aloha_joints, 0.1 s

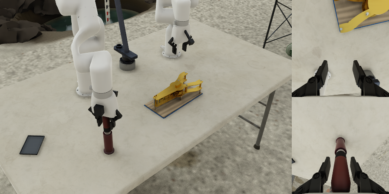R joints -4 6 -18 120 3 55 -144, 507 -505 171, 0 2 -100, 87 49 1, 49. L joints 47 -35 -8 153 -5 62 33, 289 149 198, 1 0 -100, -17 -98 -1, 60. Camera 1324 -1012 1020, -60 53 -60, 65 76 2
[0.822, -0.609, -0.135, 2.667, -0.095, 1.079, 0.582, 0.68, -0.074, 0.106, -0.314, 2.090, 0.058, 0.962, -2.508, 0.55]

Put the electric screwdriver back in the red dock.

[0.822, -0.609, -0.135, 2.667, -0.095, 1.079, 0.582, 0.68, -0.072, 0.106, -0.314, 2.091, 0.056, 0.962, -2.506, 0.59]
